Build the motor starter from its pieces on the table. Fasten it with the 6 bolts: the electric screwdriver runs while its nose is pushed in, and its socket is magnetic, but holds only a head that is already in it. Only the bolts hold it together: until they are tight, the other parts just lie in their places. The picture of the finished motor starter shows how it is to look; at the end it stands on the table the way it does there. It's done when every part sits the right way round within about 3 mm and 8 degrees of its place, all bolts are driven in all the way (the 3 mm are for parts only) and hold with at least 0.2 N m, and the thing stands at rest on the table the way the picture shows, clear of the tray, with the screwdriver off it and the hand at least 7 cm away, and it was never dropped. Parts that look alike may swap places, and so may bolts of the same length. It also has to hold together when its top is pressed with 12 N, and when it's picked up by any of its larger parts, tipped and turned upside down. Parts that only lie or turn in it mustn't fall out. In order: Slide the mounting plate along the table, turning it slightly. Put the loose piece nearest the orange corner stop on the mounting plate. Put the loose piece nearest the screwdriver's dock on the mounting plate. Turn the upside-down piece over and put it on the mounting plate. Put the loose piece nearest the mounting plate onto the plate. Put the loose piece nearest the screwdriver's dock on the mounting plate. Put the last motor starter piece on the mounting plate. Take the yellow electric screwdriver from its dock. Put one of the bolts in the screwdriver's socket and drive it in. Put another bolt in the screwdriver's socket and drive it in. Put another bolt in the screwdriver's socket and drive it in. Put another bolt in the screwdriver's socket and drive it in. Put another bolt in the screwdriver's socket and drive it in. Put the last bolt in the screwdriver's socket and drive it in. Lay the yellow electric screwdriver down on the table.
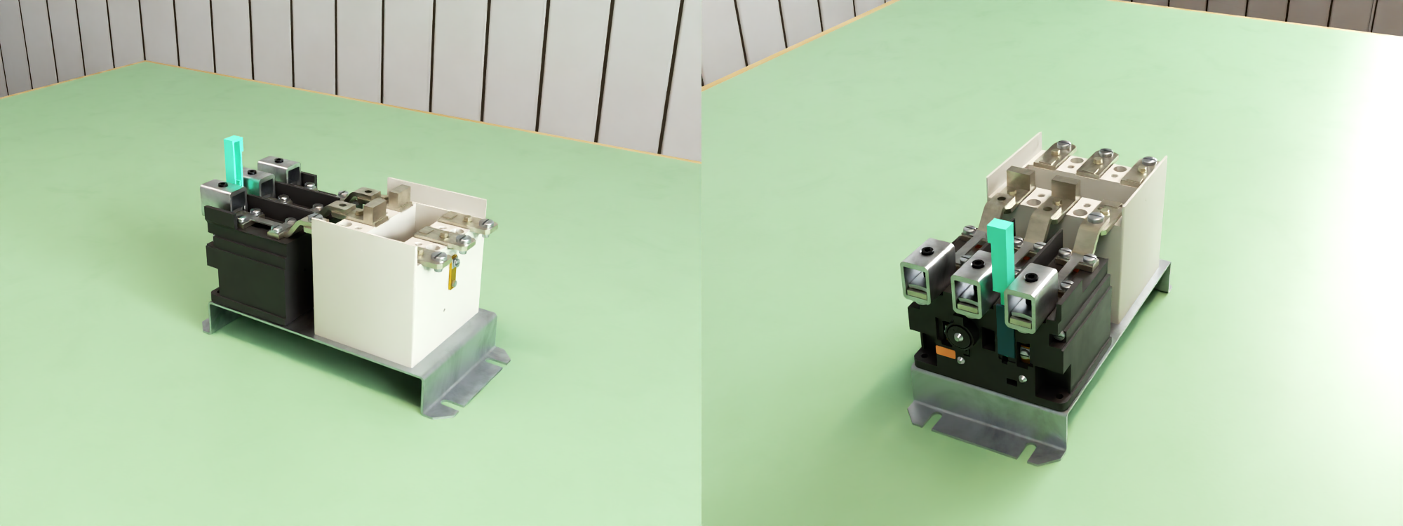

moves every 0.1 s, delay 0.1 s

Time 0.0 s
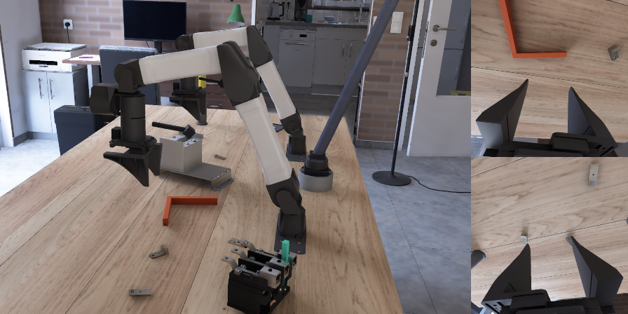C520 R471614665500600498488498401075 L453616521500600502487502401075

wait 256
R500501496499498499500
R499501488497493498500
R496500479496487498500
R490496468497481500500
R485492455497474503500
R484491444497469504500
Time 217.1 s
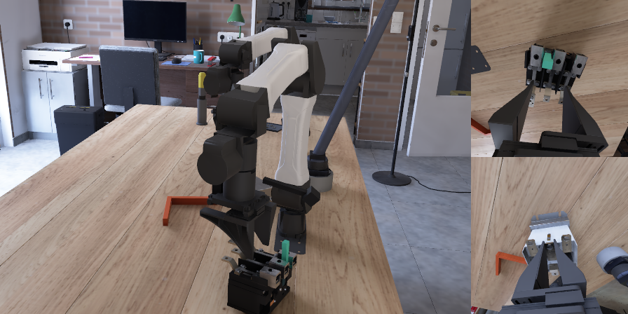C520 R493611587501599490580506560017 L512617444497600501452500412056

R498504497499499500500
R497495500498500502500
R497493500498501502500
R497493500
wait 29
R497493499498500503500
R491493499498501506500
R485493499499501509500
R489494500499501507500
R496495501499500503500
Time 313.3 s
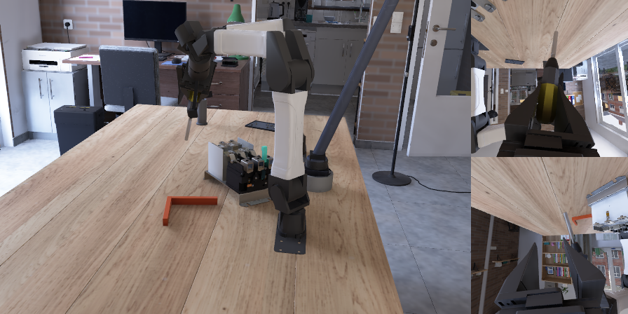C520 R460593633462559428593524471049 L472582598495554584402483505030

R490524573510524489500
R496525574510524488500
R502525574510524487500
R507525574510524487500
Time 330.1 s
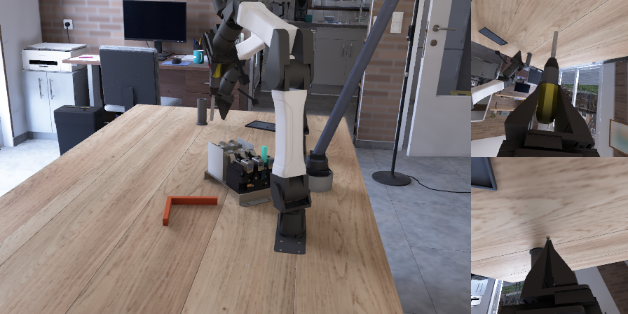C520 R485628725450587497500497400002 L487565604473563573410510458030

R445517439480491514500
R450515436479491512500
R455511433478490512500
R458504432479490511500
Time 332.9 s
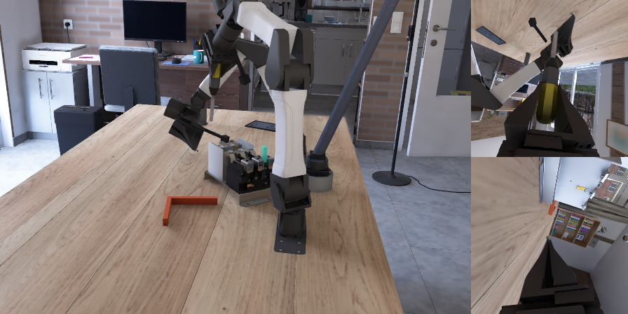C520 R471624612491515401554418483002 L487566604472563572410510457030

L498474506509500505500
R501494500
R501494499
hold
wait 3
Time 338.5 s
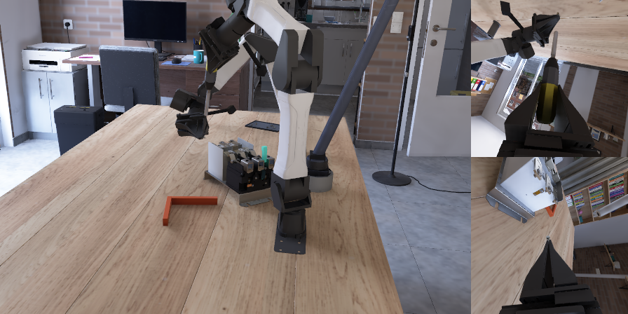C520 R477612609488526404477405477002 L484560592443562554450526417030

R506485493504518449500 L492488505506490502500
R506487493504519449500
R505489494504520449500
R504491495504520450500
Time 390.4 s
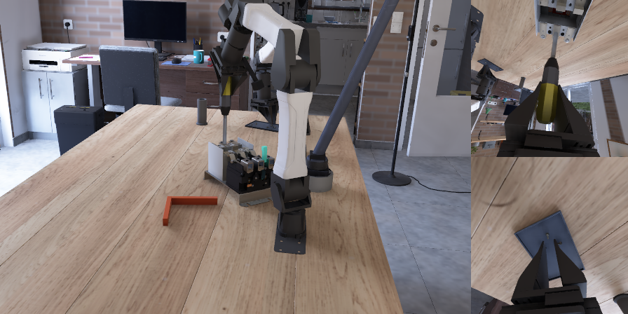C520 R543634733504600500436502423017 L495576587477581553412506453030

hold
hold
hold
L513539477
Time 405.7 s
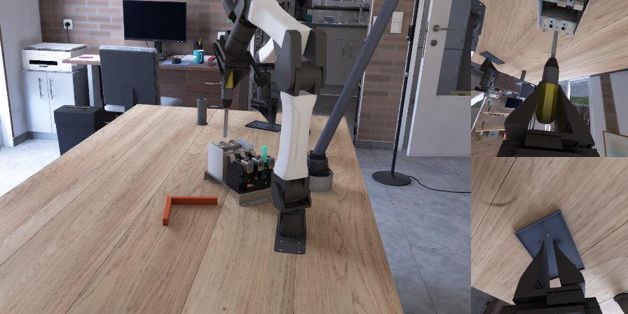C520 R543635734504600500434502425014 L497570585474577559412507453030

R507517500499506497503
R507514501500506497500
R507513501500505497494
hold
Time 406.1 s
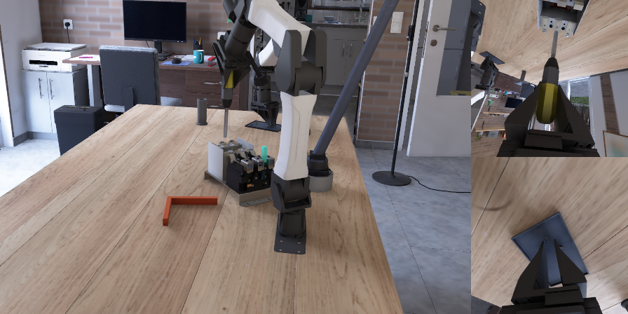C520 R543638734504600499431502427017 L497570585474577559412507453030

hold
R504505501500501499500
R501498502501500500500
R500497502
R500497503502500501500
hold
R501497503
hold
R501497503
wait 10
R501497504502500500500
R503496510505498499500
R506495517508497497500
R505495513506497498500
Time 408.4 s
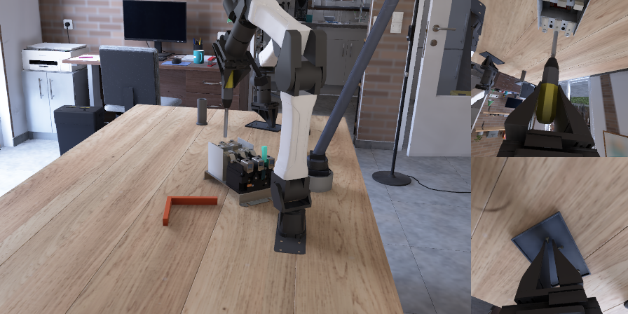C520 R543638734504600499431502428012 L497570585474577559412507453030

R502495506503499499500
R501496502502501500500
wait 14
R501496503502501500489
hold
hold
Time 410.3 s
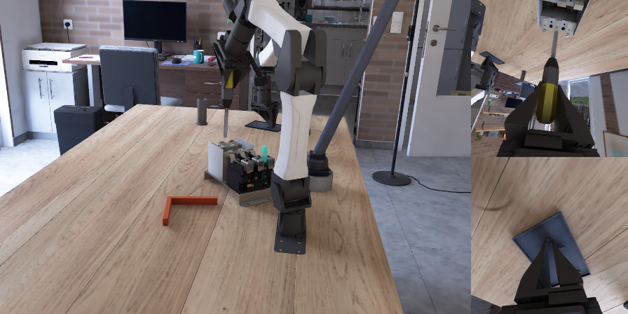C520 R544638734504600499432503427012 L497570585474577559412507453030

hold
hold
hold
hold
hold
hold
hold
L496492507
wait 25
R501493503
R501483503504500501500 L498492505503500501500
R501475502 L498489506
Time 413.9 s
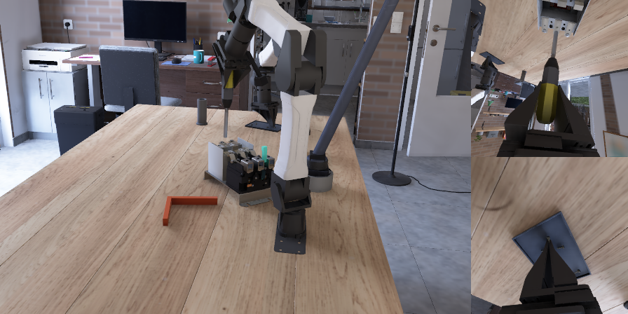C520 R544638734504600499432503427002 L497570585474577559412507453030

R500472500 L498481510507501501500
R496470498503502502500 L494473519512501502500
R484470497502503506500 L485470534519501505500
R468472494501505511500 L477471549523501507500
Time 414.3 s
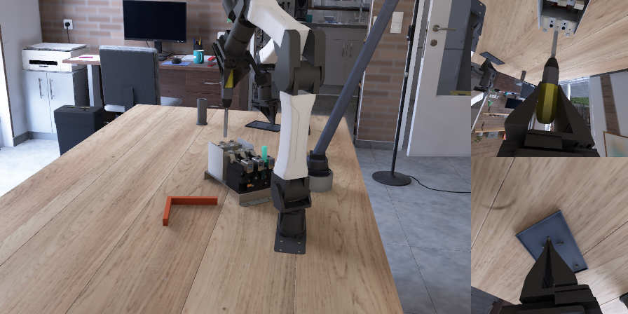C520 R543634734504600501432504427002 L496569585475577559412508453030

R451476488499507515500 L467473564527502509500
R437483478496507517500 L460476573529502510500
R432497465488508516500 L457481573528502510500
R433509454481509514500 L460486566526502509500
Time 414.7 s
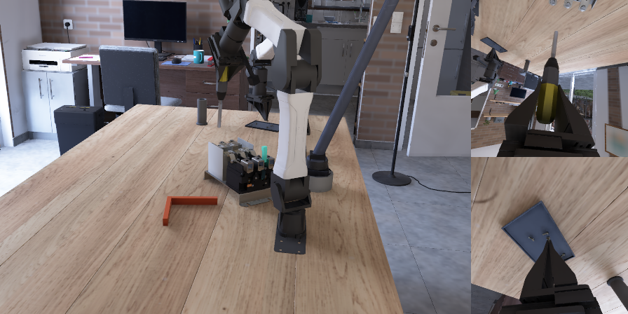C520 R532631731495600500429497429002 L491567597473567570411511455030

R437508447478510512500 L466489555522502507500
R439507443476511511500 L471489545519502506500
R441503441476511509500 L478486535517502505500
R443498438476512508500 L484484527
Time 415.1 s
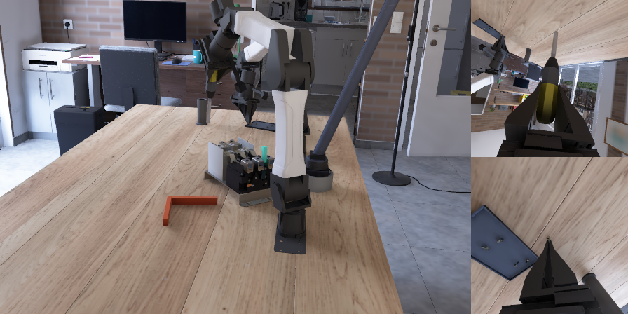C520 R512632718482597486427477435002 L482569610471557577410513457030

R448495434474512506500
R453495430472512504500 L491483517
R459494426470512502500
R463492424468511499500
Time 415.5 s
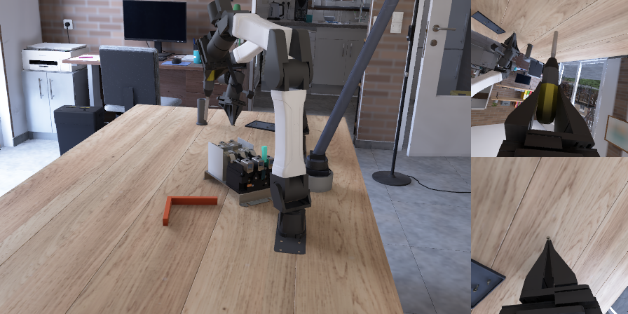C520 R497630703473592471426461445002 L481569612471554579410513459030

R464490425468511497500
R465487426467510495500
R467485426467510493500
R471482424467509491500
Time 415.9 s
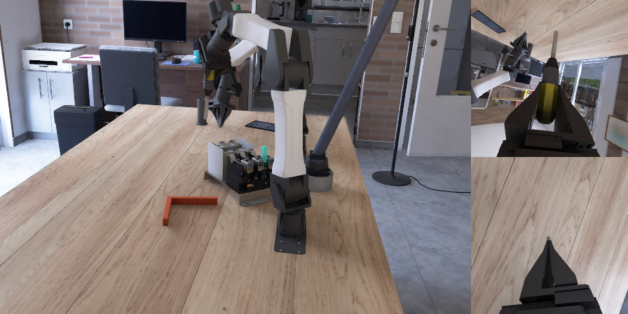C520 R488628687471584455424451457002 L481568612471553580410513459030

R475480424466509488500
R479478424466509486500
R484477425466508482500
R488477425466508478500
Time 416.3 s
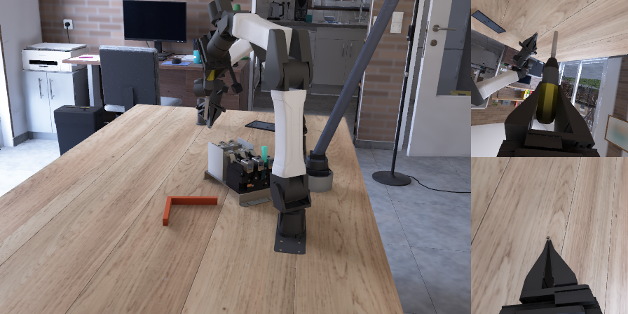C520 R479623667474572436420447472002 L481569612471553580410513459030

R492476426466508474500
R496476426466507470500
R502479429468506466500
R506478434471505465500
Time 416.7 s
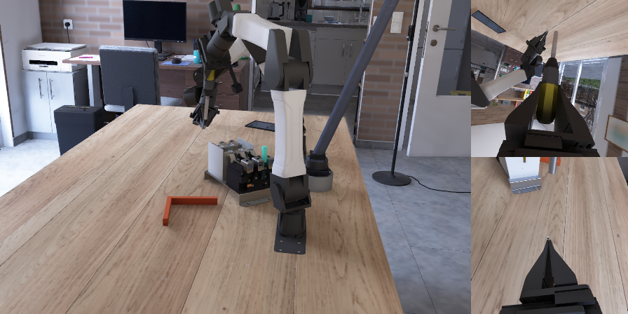C520 R476617644485555418410458488002 L481569612471553580410513459030

R510472442476503470500
R510465453482502478500
R504463468488502487500
R499464481492503494500
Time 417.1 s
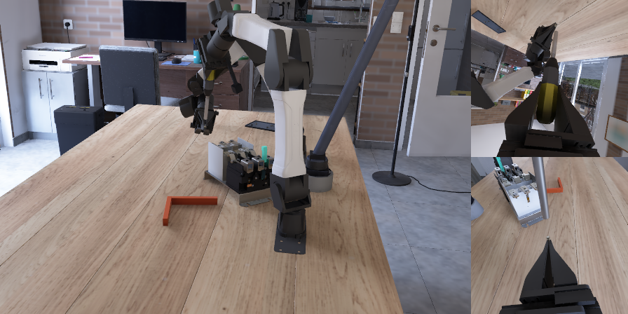C520 R478613630496543410403475493002 L481569612471553580410513459030

R498468490495503498500
R498474494
R499480496
R499486497 L493484511
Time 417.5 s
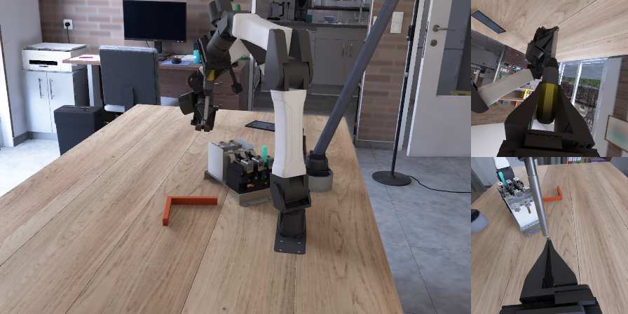C520 R478607627496541409403478495002 L481569612472554580410513459030

R500494498499500499500 L494477508509500505500
R500500499500500499500 L496472506509500506500
R500501499 L496471505
R500501499
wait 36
R501501499
R505500500502499497500 L492472504509498507500
R508500500503498495500 L490471503508496508500
R505498500502499497500 L492471504509498507500
R502497500500500500500 L496471506509500506500
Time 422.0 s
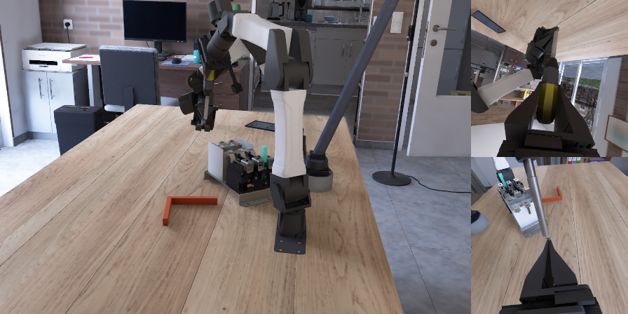C520 R478608627496541409402479495002 L481568612471553579410513458030

R500496500500500502500
L498471506
hold
L497471506
hold
hold
hold
hold
hold
hold
hold
hold
hold
hold
hold
hold
hold
hold
hold
hold
hold
hold
hold
R499495500499501501500 L497471506510500505500
R497491499497502499500 L497471507510500504500
R496491499
R498494500499501500500 L497471507510500505500
R499496500500500501500
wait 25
R499495500499501500500
R497491500497502499500 L497471507510500506500
R496489500496503498500
R498492500498502499500
R500495501500501501500
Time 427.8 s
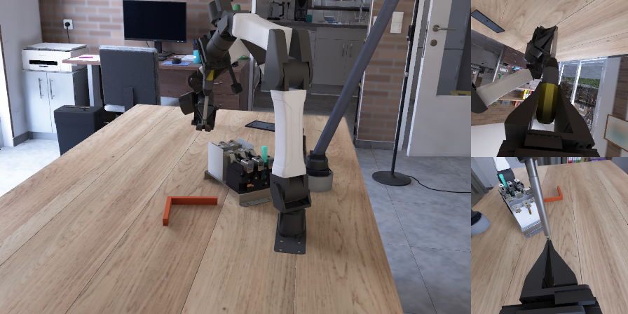C520 R478607627496541409402480496002 L481568612471553579410513458030

R500496501500500501500
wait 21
R500495500 L496476508509500505500
R500493500499500501500 L495483511507501504500
R500492500 L494487513506501504500
L494489513
L494492512505500503500
R500492500 L495496510503500502500
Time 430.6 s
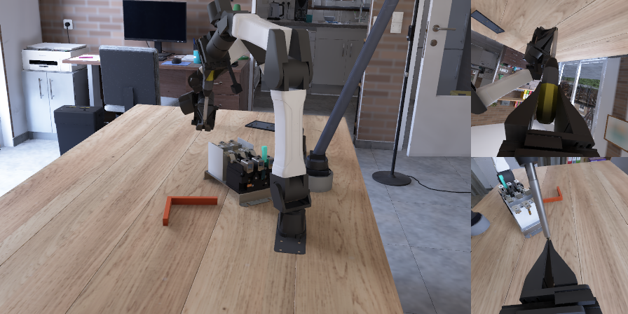C520 R478607627496540409402480496002 L481569612471554579410513458030

L495497509503500502500
L494497510
R500491499498500501500 L494498510503500501500
L495499510502500501500
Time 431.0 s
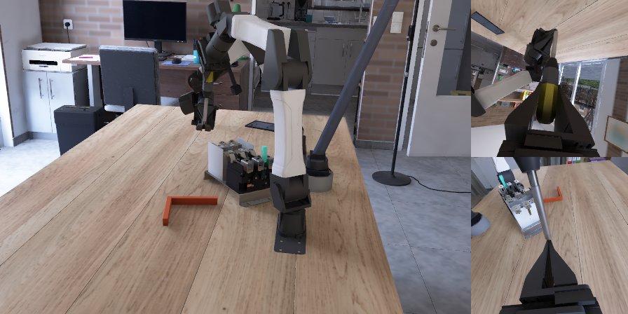C520 R478607627496540409402480496002 L481570613471555579410513458030

R499490499 L496500509
hold
R499491500 L496494508503500502500
R499493500499501501500 L496482507506500504500
R500494501 L496476506508500505500
L496475506
hold
R500494500499500501500
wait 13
L497476506
hold
R500494500499500501514
R500495500500500501508 L497473506509500505500
R500496500500500501503 L497471507
L497471507510500506500
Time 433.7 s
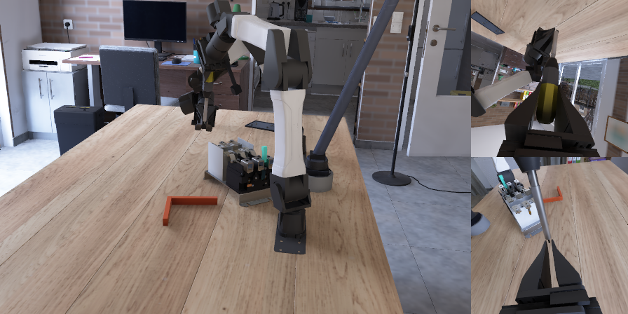C520 R478607627496540409402480496009 L481570613471555579410513458030

hold
hold
hold
hold
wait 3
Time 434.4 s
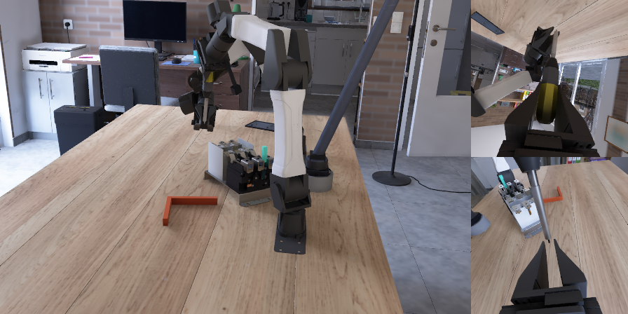C520 R478607627496540409402480496018 L481570613471554579410513458030

hold
hold
hold
hold
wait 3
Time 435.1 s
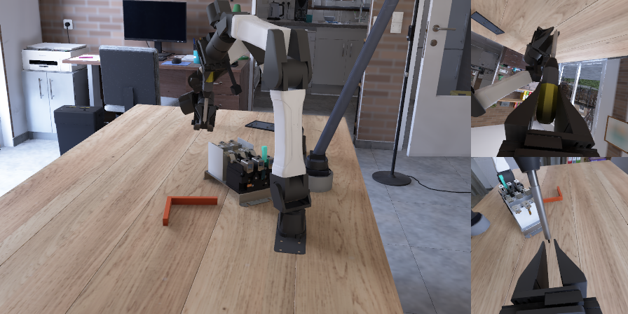C520 R478607627496541409402480496018 L481570613471554579410513458030

hold
hold
hold
hold
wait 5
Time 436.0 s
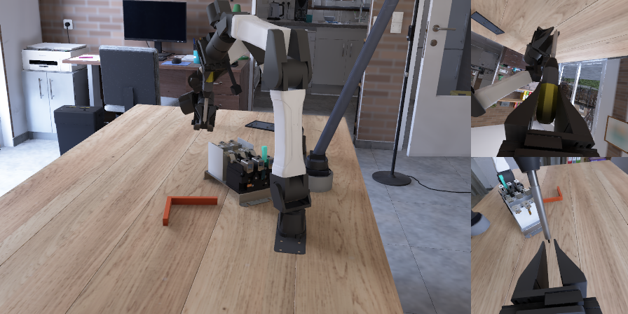C520 R478607627496541409402480496018 L481570613471554579410513458030

hold
hold
hold
hold
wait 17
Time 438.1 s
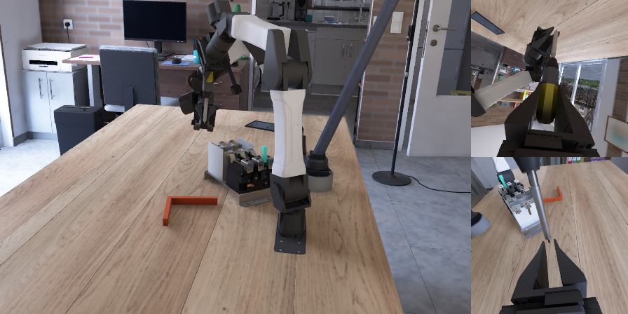C520 R478607627496541409402480496018 L481570613471554579410513458030

hold
hold
hold
hold
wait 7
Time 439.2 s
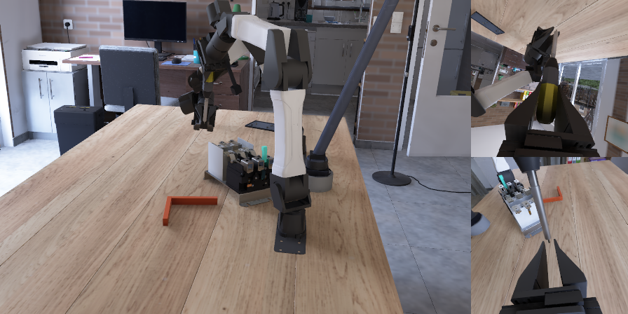C520 R478607627496541409402480496018 L481570613471554579410513458030

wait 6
R500499502501500500500 L498467504
R502504505502499498500 L501458498511501506500
R503507509503498496500 L504452493
R504506513 L506453491510502505500
